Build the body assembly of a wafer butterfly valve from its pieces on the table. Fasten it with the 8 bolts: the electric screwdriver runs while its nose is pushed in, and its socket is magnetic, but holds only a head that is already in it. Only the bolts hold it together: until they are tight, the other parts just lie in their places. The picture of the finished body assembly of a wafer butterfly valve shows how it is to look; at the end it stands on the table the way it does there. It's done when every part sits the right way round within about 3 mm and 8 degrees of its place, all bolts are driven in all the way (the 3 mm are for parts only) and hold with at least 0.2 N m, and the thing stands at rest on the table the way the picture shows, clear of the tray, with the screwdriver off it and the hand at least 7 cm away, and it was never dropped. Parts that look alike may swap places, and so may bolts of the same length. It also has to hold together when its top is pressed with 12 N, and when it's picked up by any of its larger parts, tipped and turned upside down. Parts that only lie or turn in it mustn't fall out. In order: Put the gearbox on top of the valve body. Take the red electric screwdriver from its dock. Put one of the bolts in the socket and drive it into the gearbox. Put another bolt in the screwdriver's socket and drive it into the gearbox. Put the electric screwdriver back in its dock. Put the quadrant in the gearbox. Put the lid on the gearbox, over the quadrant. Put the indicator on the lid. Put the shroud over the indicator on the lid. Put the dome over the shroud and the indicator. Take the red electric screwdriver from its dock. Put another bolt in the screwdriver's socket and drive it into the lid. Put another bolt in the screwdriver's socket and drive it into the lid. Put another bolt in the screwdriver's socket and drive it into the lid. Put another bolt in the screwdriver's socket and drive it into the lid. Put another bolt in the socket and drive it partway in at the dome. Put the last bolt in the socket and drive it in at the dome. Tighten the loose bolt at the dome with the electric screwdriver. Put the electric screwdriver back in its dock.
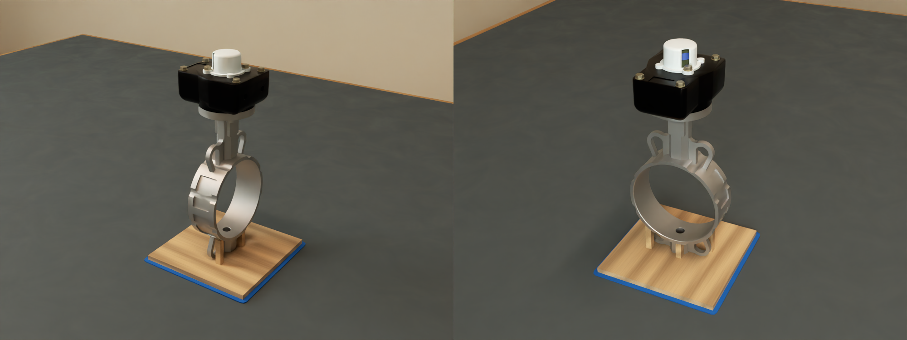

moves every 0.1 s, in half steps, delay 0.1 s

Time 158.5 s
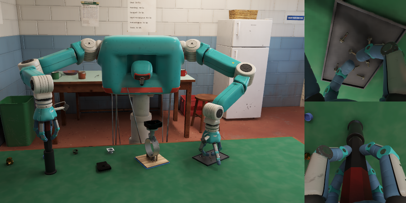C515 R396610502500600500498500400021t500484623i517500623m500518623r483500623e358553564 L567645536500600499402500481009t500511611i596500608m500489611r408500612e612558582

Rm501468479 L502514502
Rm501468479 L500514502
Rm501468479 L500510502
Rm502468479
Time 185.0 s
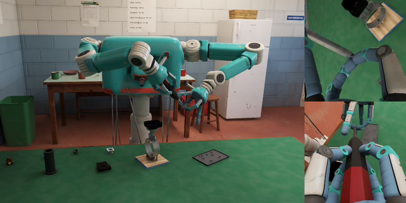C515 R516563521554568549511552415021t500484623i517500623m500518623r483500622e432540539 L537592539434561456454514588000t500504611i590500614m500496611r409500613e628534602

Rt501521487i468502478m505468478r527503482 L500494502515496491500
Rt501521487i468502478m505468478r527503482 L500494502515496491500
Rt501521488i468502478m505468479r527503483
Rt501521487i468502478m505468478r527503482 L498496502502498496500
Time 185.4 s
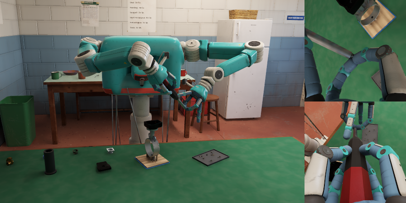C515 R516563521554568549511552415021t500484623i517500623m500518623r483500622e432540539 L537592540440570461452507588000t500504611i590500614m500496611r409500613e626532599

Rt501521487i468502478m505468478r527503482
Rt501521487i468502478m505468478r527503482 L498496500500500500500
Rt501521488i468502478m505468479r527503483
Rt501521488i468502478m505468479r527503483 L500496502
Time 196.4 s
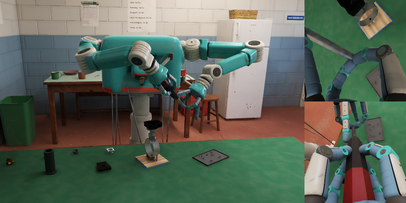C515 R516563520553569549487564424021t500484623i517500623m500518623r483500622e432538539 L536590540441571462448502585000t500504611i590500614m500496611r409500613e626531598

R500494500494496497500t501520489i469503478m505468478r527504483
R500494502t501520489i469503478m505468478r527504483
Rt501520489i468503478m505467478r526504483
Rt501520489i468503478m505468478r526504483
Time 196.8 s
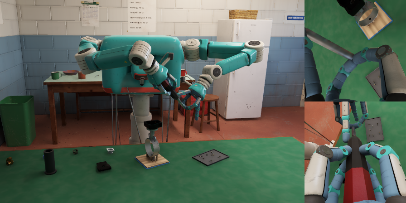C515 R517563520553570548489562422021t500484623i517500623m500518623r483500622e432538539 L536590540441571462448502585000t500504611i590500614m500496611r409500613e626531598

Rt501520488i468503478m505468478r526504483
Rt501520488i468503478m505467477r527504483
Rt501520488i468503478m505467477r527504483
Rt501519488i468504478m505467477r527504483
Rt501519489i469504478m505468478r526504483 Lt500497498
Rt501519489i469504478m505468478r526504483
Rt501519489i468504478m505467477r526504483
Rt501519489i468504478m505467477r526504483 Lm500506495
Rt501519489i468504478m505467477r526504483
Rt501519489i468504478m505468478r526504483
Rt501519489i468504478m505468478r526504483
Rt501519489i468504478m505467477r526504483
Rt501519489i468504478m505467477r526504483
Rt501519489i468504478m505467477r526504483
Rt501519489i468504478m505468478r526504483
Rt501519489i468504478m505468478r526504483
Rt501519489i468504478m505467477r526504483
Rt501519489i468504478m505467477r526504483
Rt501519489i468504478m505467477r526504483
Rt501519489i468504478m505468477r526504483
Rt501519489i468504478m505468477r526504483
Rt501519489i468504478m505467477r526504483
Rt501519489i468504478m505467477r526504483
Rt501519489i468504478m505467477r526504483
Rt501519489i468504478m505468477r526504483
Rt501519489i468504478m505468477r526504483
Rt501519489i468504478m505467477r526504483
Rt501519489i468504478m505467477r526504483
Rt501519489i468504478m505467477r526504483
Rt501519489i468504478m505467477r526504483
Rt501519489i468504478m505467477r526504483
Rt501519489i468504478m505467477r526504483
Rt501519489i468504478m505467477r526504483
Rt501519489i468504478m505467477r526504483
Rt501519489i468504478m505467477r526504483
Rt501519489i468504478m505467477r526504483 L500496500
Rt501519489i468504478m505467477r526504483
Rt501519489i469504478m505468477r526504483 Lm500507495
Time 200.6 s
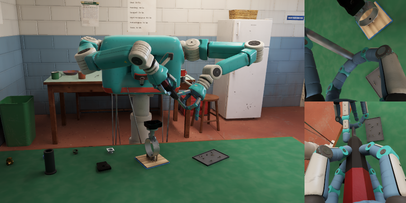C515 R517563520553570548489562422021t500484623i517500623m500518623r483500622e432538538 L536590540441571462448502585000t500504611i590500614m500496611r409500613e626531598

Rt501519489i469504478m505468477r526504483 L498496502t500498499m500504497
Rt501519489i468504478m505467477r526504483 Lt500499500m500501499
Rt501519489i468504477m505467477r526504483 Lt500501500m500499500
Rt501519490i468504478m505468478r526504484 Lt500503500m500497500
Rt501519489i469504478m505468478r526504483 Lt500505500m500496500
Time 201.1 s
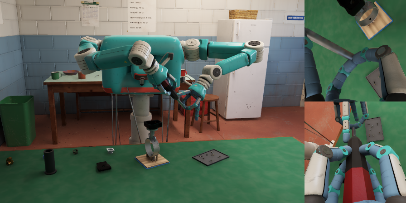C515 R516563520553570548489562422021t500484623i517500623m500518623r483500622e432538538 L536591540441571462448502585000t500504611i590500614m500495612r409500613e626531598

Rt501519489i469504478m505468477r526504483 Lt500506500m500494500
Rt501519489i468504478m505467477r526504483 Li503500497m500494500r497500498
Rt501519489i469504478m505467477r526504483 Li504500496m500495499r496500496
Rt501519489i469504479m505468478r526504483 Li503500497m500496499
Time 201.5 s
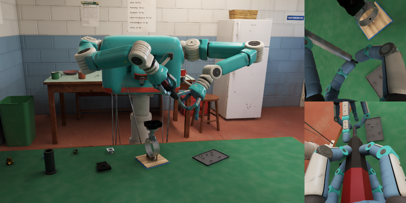C515 R516563520553570548489562422021t500484623i517500623m500518623r482500622e432538538 L536591540441571462448502585007t500510611i591500613m500490612r409500613e626531598

Rt501519489i469504479m505468478r526504483 Li506500495
Rt501519489i469504478m505468478r526504483 Lr496500496
Rt501519489i469504478m505468478r526504483 Lm500501501
Rt501519489i469504478m505468478r526504483
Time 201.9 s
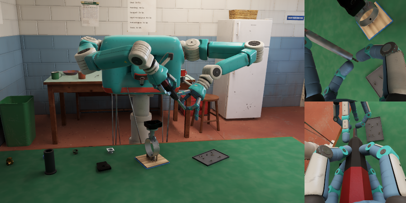C515 R517563520553570548489562422021t500484623i517500623m500518623r482500622e432538538 L536590540441571462448502585011t500511611i593500611m500487611r408500613e626531598

Rt501519489i469504478m505468478r526504483 L500498502i501500499m500502500
Rt501519489i469504478m505468478r526504483 L500500504
Rt501519489i469504478m505468478r526504483 L502502504m500501500
Rt501519489i469504478m505468478r526504483 L503502506
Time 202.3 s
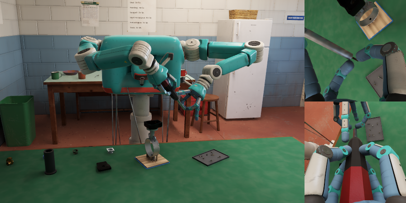C515 R517563520553570548489562422021t500484623i517500623m500518623r482500622e432538538 L536591540441571462448502585010t500511611i596500609m500488611r408500612e626532598

Rt501519489i469504478m505468478r526504483 L505502506
Rt501519489i469504478m505468478r526504483 L505502506
Rt501519489i469504478m505468478r526504483
Rt501519489i469504478m505468478r526504483 L500496504
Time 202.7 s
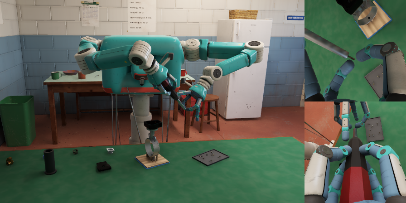C515 R517563520553570548489562422021t500484623i517500623m500518623r482500622e432538538 L537592541441571462448502585009t500511611i596500609m500488611r408500612e626532599

Rt501519489i469504478m505468478r526504483
Rt501519489i469504478m505468478r526504483 L500496502
Rt501519489i469504478m505468478r526504483
Rt501519489i469504478m505468478r526504483
Rt501519489i469504478m505468478r526504483
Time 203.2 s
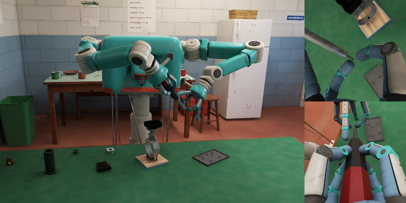C515 R517563520553570548489562422021t500484623i517500623m500518623r482500622e432538538 L537592541441571462448502585009t500511611i596500609m500488611r408500612e626532599

Rt501519489i469504479m505468479r526504484
Rt501519489i469504479m505468479r526504484
Rt501519489i469504478m505468478r526504483
Rt501519489i469504478m505468478r526504483
Rt501519489i469504478m505468478r526504483
Rt501519489i469504479m505468479r526504484
Rt501519489i469504479m505468479r526504484
Rt501519489i469504478m505468478r526504483
Rt501519489i469504478m505468478r526504483
Rt501519489i469504478m505468478r526504483
Rt501519489i469504479m505468479r526504484
Rt501519489i469504479m505468479r526504484
Rt501519489i469504478m505468478r526504483
Rt501519489i469504478m505468478r526504483
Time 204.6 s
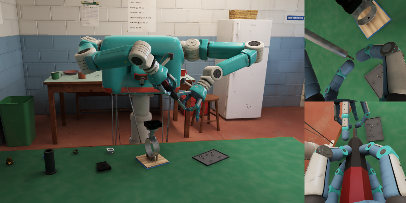C515 R517563520553570548489562422021t500484623i517500623m500518623r482500622e432538538 L537592541441571462448502585009t500511611i596500609m500488611r408500612e626532599

Rt501519489i469504478m505468478r526504483
Rt501519489i469504479m505468479r526504484
Rt501519489i469504479m505468479r526504484
Rt501519488i469504478m505468478r526504483
Rt501519489i469504478m505468478r526504483
Rt501519489i469504478m505468478r526504483
Rt501519489i469504479m505468479r526504484
Rt501519489i469504479m505468479r526504484
Rt501519489i469504479m505468479r526504484
Rt501519489i469504478m505468478r527504483
Rt501519489i469504478m505468478r527504483
Rt501519489i469504479m505468479r526504484
Rt501519489i469504479m505468478r526504483
Rt501519489i469504479m505468479r526504484
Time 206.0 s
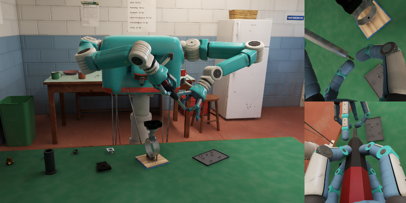C515 R517563520553570548489562422021t500484623i517500623m500518623r482500622e432538538 L537592541441571462448502585009t500511611i596500609m500488611r408500612e626532599

Rt501519489i469504478m505468478r526504483
Rt501519489i469504478m505468478r526504483
Rt501519489i469504479m505468479r527504484
Rt501519489i469504479m505468479r526504484
Rt501519489i469504479m505468479r527504484
Rt501519489i469504478m505468478r527504483
Rt501519489i469504478m505468478r527504483
Rt501519489i469504478m505468478r527504483
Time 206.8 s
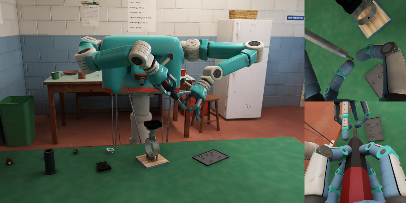C515 R517563520553570548489562422021t500484623i517500623m500518623r482500622e432538538 L537592541441571462448502585009t500511611i596500609m500488611r408500612e626532599

Rt501519489i469504479m505468479r527504483
Rt501519489i469504479m505468479r527504483
Rt501519489i469504478m505468478r527504483
Rt501519489i469504478m505468478r527504483
Rt501519489i469504478m505468478r527504483
Rt501519489i469504479m505468479r527504483
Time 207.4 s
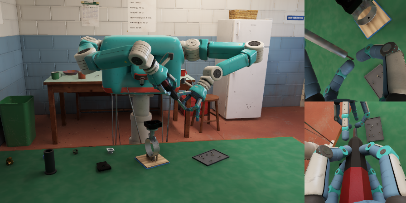C515 R517563520553570548489562422021t500484623i517500623m500518623r482500622e432538538 L537592541441571462448502585009t500511611i596500609m500488611r408500612e626532599

Rt501519489i469504479m505468479r527504483
Rt501519489i469504479m505468479r527504483
Rt501519489i469504478m505468478r527504483
Rt501519489i469504478m505468478r527504483
Rt501519489i469504479m505468479r527504483
Rt501519489i469504479m505468479r527504483
Rt501519489i469504479m505468479r527504483
Rt501519489i469504478m505468478r527504483
Rt501519489i469504478m505468478r527504483
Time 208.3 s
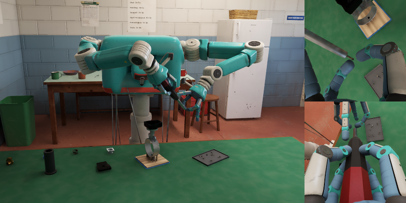C515 R517563520553570548489562422021t500484623i517500623m500518623r482500622e432538538 L537592541441571462448502585009t500511611i596500609m500488611r408500612e626532599

Rt501519489i469504479m505468479r527504483
Rt501519489i469504479m505468479r527504483
Rt501519489i469504479m505468479r527504483
Rt501519489i469504479m505468479r527504483
Rt501519489i469504479m505468479r527504483
Rt501519489i469504479m505468479r527504483
Rt501519489i469504479m505468479r527504483
Rt501519489i469504479m505468479r527504483
Rt501519489i469504479m505468479r527504483
Rt501519489i469504479m505468479r527504483
Rt501519489i469504479m505468479r527504483
Rt501519489i469504479m505468479r527504483
Rt501519489i469504479m505468479r527504483
Rt501519489i469504479m505468479r527504483
Rt501519489i469504479m505468479r527504483
Rt501519489i469504479m505468479r527504483
Rt501519489i469504479m505468479r527504483
Rt501519489i469504479m505468479r527504483
Rt501519489i469504479m505468479r527504483
Rt501519489i469504479m505468479r527504483
Rt501519489i469504479m505468479r527504483
Rt501519489i469504479m505468479r527504483
Rt501519489i469504479m505468479r527504483
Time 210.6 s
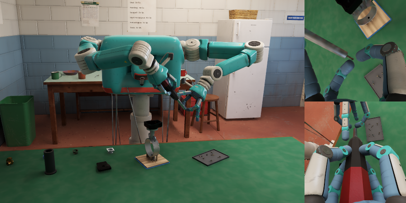C515 R517563520553570548489562422021t500484623i517500623m500518623r482500622e432538538 L537592541441571462448502585009t500511611i596500609m500488611r408500612e626532599

Rt501519489i469504479m505468479r527504483
Rt501519489i469504479m505468479r527504483
Rt501519489i469504479m505468479r527504483
Rt501519489i469504479m505468479r527504483
Rt501519489i469504479m505468479r527504483
Rt501519489i469504479m505468479r527504483
Rt501519489i469504479m505468479r527504483
Rt501519489i469504479m505468479r527504483
Rt501519489i469504479m505468479r527504483
Rt501519489i469504479m505468479r527504483
Rt501519489i469504479m505468479r527504483
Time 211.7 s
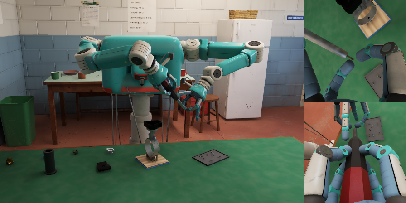C515 R517563520553570548489562422021t500484623i517500623m500518623r482500622e432538538 L537592541441571462448502585009t500511611i596500609m500488611r408500612e626532599

Rt501519489i469504479m505468479r527504483
Rt501519489i469504479m505468479r527504483
Rt501519489i469504479m505468479r527504483
Rt501519489i469504479m505468479r527504483
Rt501519489i469504479m505468479r527504483
R496494504498498502500t501519489i469504479m505468479r527504483 L503492506
R485490511489498511500t501519489i469504479m505468479r527504483 L514478519
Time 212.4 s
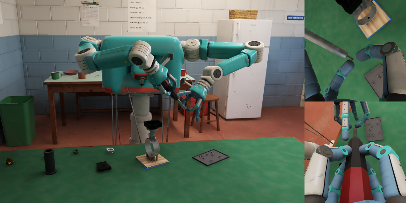C515 R517563520553570548489562422021t500484623i517500623m500518623r482500622e432538538 L537592541441571462448502585009t500511611i596500609m500488611r408500612e626532599

R474486518480500520500t501519489i469504479m505468479r527504483 L523472530500506496500
R468480521476502526500t501519489i469504479m505468479r527504483 L530490527499518488500
R466480523474500528500t501519489i469504479m505468479r527504483 L529516515497528484500
R466480521474500528500t501519489i469504479m505468479r527504483 L528534504498530482500
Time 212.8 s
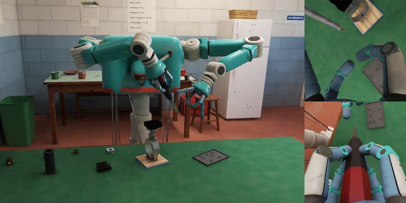C515 R511561523541584537481547414021t500484623i517500623m500518623r482500622e427534537 L542590546442575467455505589009t500511611i596500609m500488611r408500612e628526604

R468480521474500528500t501519488i469504478m505468478r527504482 L524540502498532480500
R466482523474500528500t501519488i469504478m505468478r527504482 L524540502498532478500
R466484525476500528500t501519489i469504479m505468478r527504482 L526540504498532480500
R466484525476500528500t501519489i469504479m505468478r527504482 L526540502496532480500
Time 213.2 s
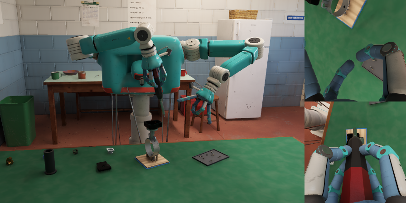C515 R502559528519597517473522406021t500484623i517500623m500518623r482500622e423523537 L549600547448583480482512598009t500511611i596500609m500488611r408500612e627528601

R468490523476500526500t501519489i469504479m505468478r527504483 L526540502496534480500
R472508518480500522500t501519489i469504479m505468478r527504483 L528540502498534480500
R479524512487500515500t501519489i469504479m505468478r527504483 L528542502498532480500
R492530505493500507500t501519489i469504479m505468478r527504483 L528540502498532478500
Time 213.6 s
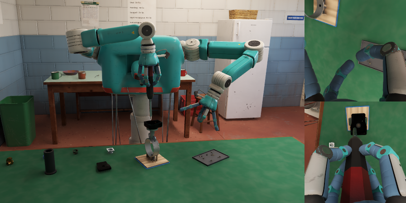C515 R496561531503600502471503404021t500484623i517500623m500518623r483500622e423518537 L555610547457590490508515599009t500511611i596500609m500488611r408500612e626532597

R498526502t501519489i470504480m505468478r527504483e500508500 L526540504498532478500
R502512502t501519489i469504480m505468478r527504483 L526538502496532480500e490512479
Rt501519489i469504479m505468477r527504482 L524538504496532480500
Rt501519489i469504479m505468478r527504483 L524534502496532480500
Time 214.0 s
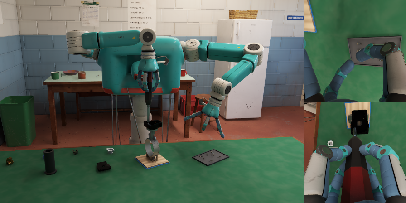C515 R496565531502600501470502404021t500484623i517500623m500518623r483500622e423519537 L560618547469595496531514594009t500511611i596500609m500488611r408500612e624535594

Rt501519489i468504478m505468478r527504483 L526538504498532480500
Rt501519489i468504478m505468478r527504483 L528538500498532480500
Rt501519489i469504478m505468478r527504483 L528540502498530480500
Rt501519489i469504479m505468478r527504483 L526540502498532480500
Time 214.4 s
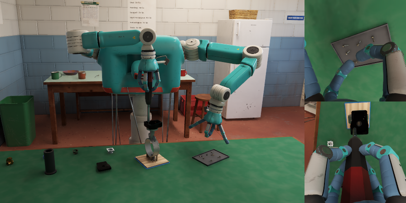C515 R496566531502600502470502404021t500484623i517500623m500518623r483500622e423519537 L566627547483598500554509584009t500511611i596500609m500488611r408500612e622538590

Rt501519489i469504479m505468478r527504483 L528540502496532480500
Rt501519489i468504478m505468478r527504483 L528546502496530480500
Rt501519489i468504478m505468478r527504483 L524552504497524484500
Rt501519489i469504478m505468478r527504483 L514550505499514490500
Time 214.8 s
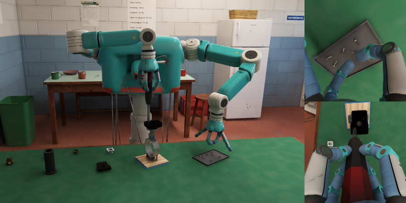C515 R496565531502600501470502404021t500484623i517500623m500518623r483500622e423519537 L573638548497600501572501569009t500511611i596500609m500488611r408500612e620542587

Rt501519489i469504479m505468478r527504483 L502538502
Rt501519489i469504479m505468478r527504483 L498520502
Rt501519489i468504478m505468478r527504483 L500504502
Rt501519489i468504478m505468478r527504483
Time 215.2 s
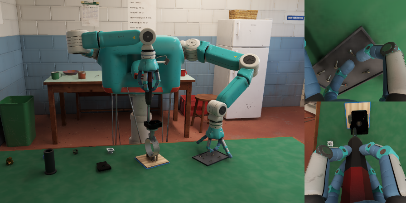C515 R496565531502600502470502404021t500484623i517500623m500518623r483500622e423519537 L574645548500600500575500566009t500511611i596500609m500488611r408500612e617548585

Rt501519489i469504478m505468478r527504483
Rt501519489i469504479m505468478r527504483
Rt501519489i469504478m505468478r527504483
Rt501519489i468504478m505468478r527504483
Rt501519489i468504478m505468478r527504483
Rt501519489i469504478m505468478r527504483
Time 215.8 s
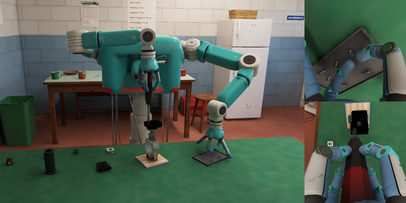C515 R496565531502600502470502404021t500484623i517500623m500518623r483500622e423519537 L574645548500600500575500566009t500511611i596500609m500488611r408500612e618548585

Rt501519489i469504479m505468478r527504483
Rt501519489i469504478m505468478r527504483
Rt501519489i468504478m505468478r527504483
Rt501519489i468504478m505468478r527504483
Rt501519489i469504478m505468478r527504483
Rt501519489i469504479m505468478r527504483
Rt501519489i469504478m505468478r527504483
Rt501519489i468504478m505468478r527504483
Rt501519489i468504478m505468478r527504483
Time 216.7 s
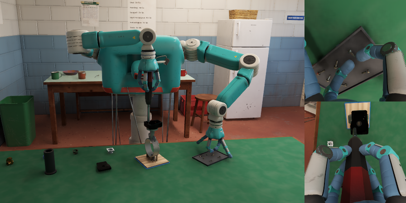C515 R496565531502600502470502404021t500484623i517500623m500518623r483500622e423519537 L574645548500600500575500566009t500511611i596500609m500488611r408500612e618548585

Rt501519489i469504478m505468478r527504483
Rt501519489i469504478m505468478r527504483
Rt501519489i469504478m505468478r527504483
Rt501519489i469504478m505468478r527504483
Rt501519489i469504478m505468478r527504483
Rt501519489i469504478m505468478r527504483
Rt501519489i469504479m505468478r527504483
Rt501519489i469504479m505468478r527504483
Rt501519489i469504478m505468478r527504483
Rt501519489i469504478m505468478r527504483
Rt501519489i469504478m505468478r527504483
Rt501519489i469504479m505468478r527504483
Rt501519489i469504479m505468478r527504483
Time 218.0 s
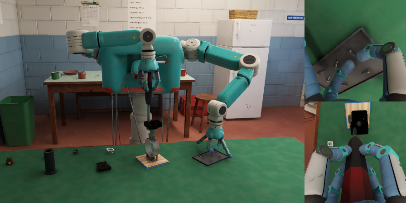C515 R496565531502600502470502404021t500484623i517500623m500518623r483500622e423519537 L574645548500600500575500566009t500511611i596500609m500488611r408500612e618548585

Rt501519489i469504478m505468478r527504483
Rt501519489i469504478m505468478r527504483
Rt501519489i469504478m505468478r527504483
Rt501519489i469504478m505468478r527504483
Rt501519489i469504478m505468478r527504483
Rt501519489i469504478m505468478r527504483
Rt501519489i469504478m505468478r527504483
Rt501519489i469504478m505468478r527504483
Rt501519489i469504478m505468478r527504483
Rt501519489i469504478m505468478r527504483
Rt501519489i469504478m505468478r527504483
